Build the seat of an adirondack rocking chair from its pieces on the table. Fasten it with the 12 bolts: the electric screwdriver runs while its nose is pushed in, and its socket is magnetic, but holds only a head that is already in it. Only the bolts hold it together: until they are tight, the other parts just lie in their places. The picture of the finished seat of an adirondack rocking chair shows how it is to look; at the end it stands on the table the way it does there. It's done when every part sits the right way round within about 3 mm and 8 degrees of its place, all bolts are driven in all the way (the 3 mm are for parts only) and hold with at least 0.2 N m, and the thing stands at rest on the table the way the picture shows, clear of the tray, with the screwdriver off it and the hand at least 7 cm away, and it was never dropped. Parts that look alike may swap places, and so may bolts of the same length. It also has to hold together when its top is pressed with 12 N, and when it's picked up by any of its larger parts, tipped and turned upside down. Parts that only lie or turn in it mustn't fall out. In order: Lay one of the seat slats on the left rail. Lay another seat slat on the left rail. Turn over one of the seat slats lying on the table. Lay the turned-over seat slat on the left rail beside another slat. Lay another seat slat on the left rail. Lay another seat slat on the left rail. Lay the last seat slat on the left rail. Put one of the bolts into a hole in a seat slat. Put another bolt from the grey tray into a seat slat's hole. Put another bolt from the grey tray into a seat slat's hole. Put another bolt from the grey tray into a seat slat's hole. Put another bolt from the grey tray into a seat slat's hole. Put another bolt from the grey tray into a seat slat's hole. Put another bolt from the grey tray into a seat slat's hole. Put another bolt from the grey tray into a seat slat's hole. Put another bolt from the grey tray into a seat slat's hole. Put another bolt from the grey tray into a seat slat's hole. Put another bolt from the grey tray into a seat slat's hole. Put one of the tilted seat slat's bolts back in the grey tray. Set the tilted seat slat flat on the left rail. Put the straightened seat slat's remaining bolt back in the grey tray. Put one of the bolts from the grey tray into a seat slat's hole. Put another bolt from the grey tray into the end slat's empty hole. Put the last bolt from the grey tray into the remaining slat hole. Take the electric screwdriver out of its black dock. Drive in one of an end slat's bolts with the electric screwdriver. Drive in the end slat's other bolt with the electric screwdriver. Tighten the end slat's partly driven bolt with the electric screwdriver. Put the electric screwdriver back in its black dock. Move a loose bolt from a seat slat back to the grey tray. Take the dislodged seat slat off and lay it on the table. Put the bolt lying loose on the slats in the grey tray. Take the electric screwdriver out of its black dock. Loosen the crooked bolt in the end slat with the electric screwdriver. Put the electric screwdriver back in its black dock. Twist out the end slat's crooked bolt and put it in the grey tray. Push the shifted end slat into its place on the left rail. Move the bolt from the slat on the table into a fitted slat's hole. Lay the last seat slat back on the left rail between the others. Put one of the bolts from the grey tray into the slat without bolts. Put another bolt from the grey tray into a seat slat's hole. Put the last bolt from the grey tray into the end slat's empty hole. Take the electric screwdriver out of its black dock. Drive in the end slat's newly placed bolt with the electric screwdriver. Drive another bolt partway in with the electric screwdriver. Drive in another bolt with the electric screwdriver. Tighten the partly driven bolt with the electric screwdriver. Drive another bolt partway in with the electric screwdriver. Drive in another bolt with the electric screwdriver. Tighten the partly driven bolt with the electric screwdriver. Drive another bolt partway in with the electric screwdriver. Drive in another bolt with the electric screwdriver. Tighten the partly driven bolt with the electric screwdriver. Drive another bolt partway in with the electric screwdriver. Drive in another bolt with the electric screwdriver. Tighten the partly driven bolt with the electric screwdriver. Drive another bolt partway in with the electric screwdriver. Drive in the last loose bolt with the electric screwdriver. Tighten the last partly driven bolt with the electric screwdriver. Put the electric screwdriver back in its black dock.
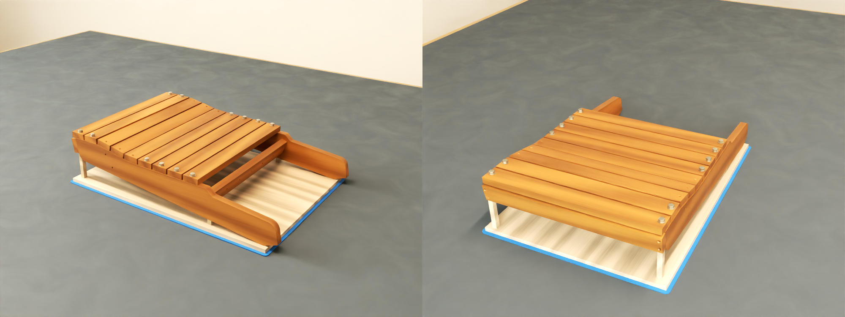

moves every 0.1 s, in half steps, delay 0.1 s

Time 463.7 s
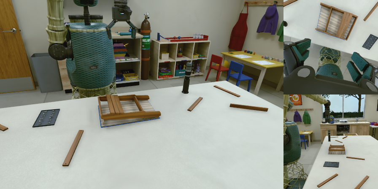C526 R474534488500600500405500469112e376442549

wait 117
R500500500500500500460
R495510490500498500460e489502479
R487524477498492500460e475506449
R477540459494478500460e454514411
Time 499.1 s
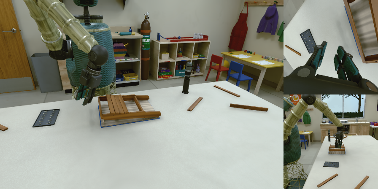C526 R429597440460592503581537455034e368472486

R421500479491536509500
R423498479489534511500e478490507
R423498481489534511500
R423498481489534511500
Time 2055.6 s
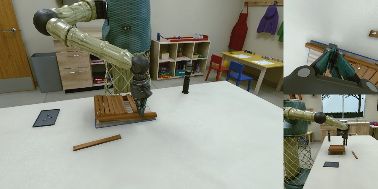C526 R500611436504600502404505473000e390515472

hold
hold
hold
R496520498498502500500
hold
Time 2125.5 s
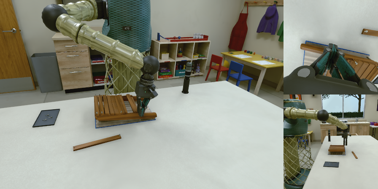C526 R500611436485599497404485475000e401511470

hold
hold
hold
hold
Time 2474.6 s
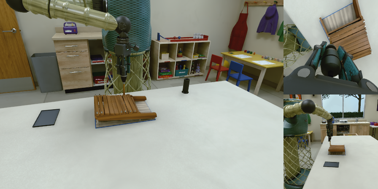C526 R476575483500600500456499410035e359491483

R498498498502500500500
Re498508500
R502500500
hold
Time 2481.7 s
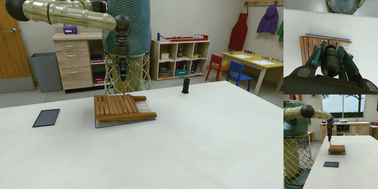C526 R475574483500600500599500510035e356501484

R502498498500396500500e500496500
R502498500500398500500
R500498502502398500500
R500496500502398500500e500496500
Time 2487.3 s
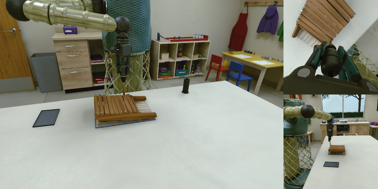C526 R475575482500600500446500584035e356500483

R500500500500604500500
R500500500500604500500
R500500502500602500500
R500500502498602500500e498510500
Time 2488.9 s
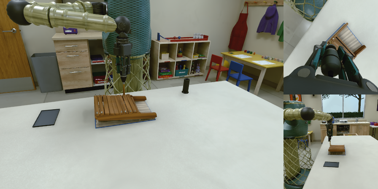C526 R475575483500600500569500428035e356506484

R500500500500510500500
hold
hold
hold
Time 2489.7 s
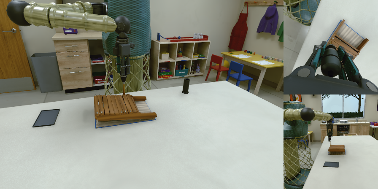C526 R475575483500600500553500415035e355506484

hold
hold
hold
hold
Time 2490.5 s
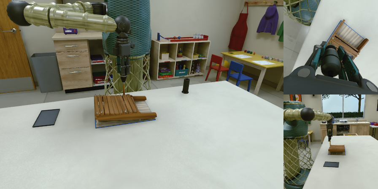C526 R475575483500600500553500415035e355506484

R500500500
R500498500500496500500
R500494500500494500500
R500490500
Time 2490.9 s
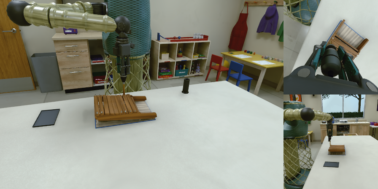C526 R475575483500600500554500416035e355506484

R502486500
hold
hold
hold
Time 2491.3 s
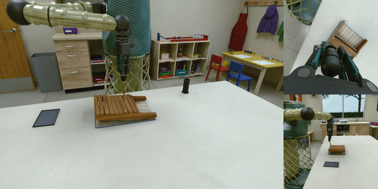C526 R475574483500600500556500417035e355505484

hold
R500496502
R500496502500494500500
R500498500500474500500
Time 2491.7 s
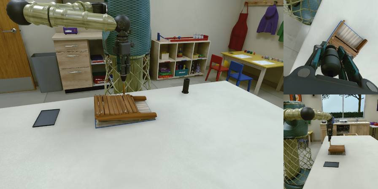C526 R475574483500600500556500417035e355505484

R500498500500448500500
R500498500500424500500e500500500
R500496502500406500500
R500498502500400500500e500498500
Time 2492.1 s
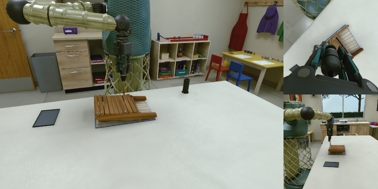C526 R475574483500600500576500435035e355505484

R500498500500398500500
R500498500500398500500e500498500
R500496500500398500500
R500498500500396500500e500498500
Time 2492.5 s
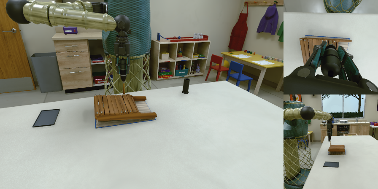C526 R475574483500600500599500514035e355504484

R500498500500398500500
R500500500500400500500e500498500
R500498500500400500500
R500496500500398500500e500498500
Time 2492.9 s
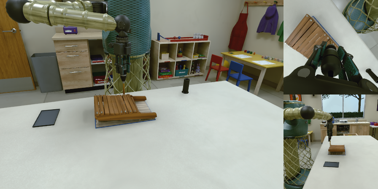C526 R475574483500600500562500579035e356503484

R502496500500396500500
R502498500500396500500e502498500
R502498500500400500500
R500496500502398500500e500498500
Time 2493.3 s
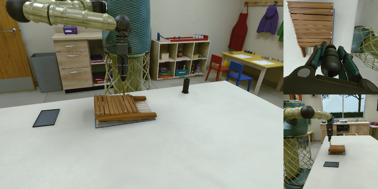C526 R475574482500600500490500599035e356502484

R500494500500398500500
R502498502500398500500e502498500
R502498502500396500500
R502498500500396500500
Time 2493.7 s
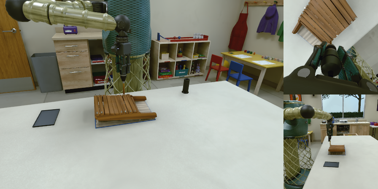C526 R475574482500600500424500565035e356502484

R502494500500398500500e502496498
R502498502500398500500
R502498502500398500500e500498500
R500500502500398500500
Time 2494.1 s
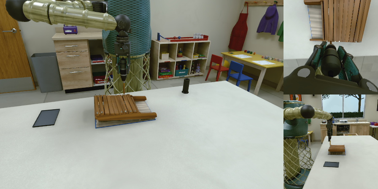C526 R475574482500600500400500493035e356501484

R498496500500398500500e500498500
R500494500500402500500
R502500502500416500500e502498500
R500502502500440500500
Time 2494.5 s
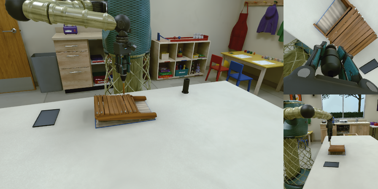C526 R475574482500600500432500427035e356500484

R498498500500468500500
R500496500
R502502502500498500500
R502504502
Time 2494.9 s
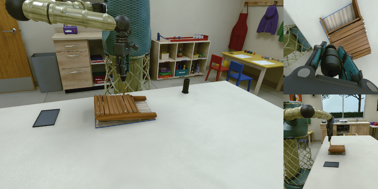C526 R475574482500600500455500410035e356500484

R498502502
hold
R498498500500500502500
R500498498
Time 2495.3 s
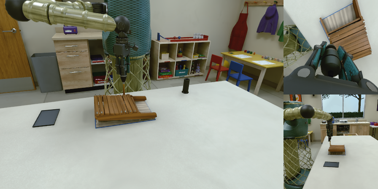C526 R475575483501600500456500410035e355501484

R502498496
R504498498
R504496500
R504496504
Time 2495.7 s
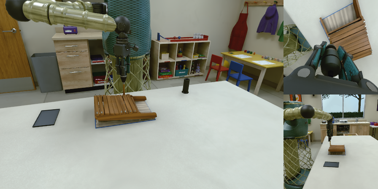C526 R475575482500600501456501410035e356501484

R502496504
R500496504
R496496504
R496498502
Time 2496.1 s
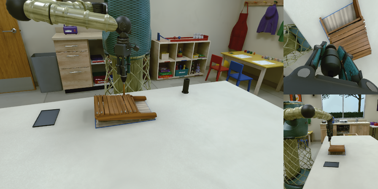C526 R476575483499600500456499410035e357500483

R498498500
R500498498
R502498500
R502498500
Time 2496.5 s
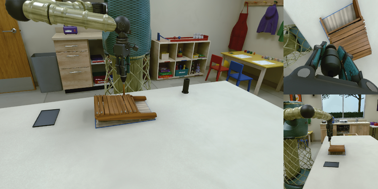C526 R475575483501600500456500410035e356501484

hold
R500500502500504500500
R500500502500522500500e498508500
R500500500500546500500
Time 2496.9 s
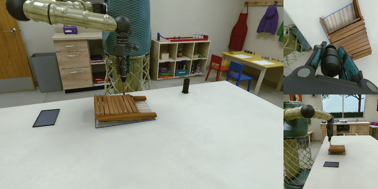C526 R476575483500600500455500411035e356500483

R500500500500572500500
R500500500500592500500e500506500
R500500500500600500500
R500500498502604500500
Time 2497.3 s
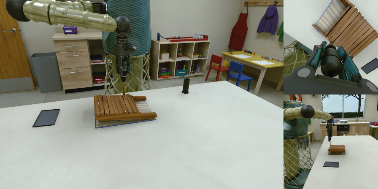C526 R475575483500600499418500443035e356501483

R500500500500604500500e500508500
R500500502500602500500
R500500500500602500500
R500500500500604500500e500506500
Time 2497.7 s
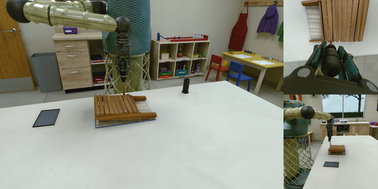C526 R475575482500600499401500517035e356502484

R500500500500604500500
R500500500500602500500
R500500500500602500500e498508500
R500500500500602500500
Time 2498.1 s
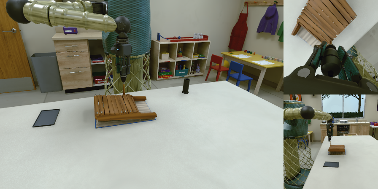C526 R475575482500600500434500575035e356503484

R500500500500602500500
R500500502500602500500e498508500
R500500502498602500500
R500500502500604500500
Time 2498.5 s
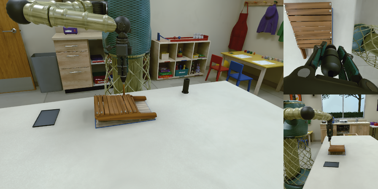C526 R475575483500600500514500599035e356504484

R500500500500604500500e498508500
R500500502500602500500
R500500502500602500500e500510500
R500500500500604500500
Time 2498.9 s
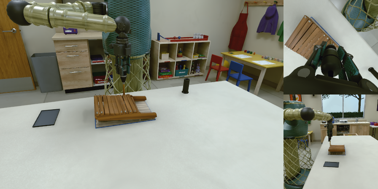C526 R475575483500600500579500562035e355506484

R502500500500602502500e502508500
R502500500500604502500
R500500502498604502500e500508500
R500500502498602500500
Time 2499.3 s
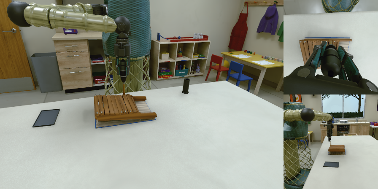C526 R475575483500600501599500489035e355507484

R500500502498602500500e500506500
R502500500500586502500
R502500500500566502500
R500500500500538502500e500506500
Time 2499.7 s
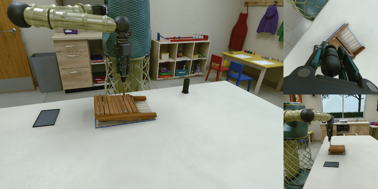C526 R475575483501600500572500430035e355508484

R498500500500514500500
hold
hold
hold
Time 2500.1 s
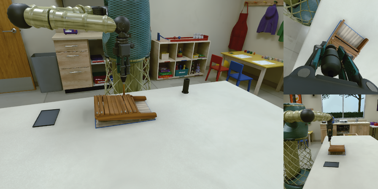C526 R475575483501600500553500415035e355509484

hold
hold
hold
hold
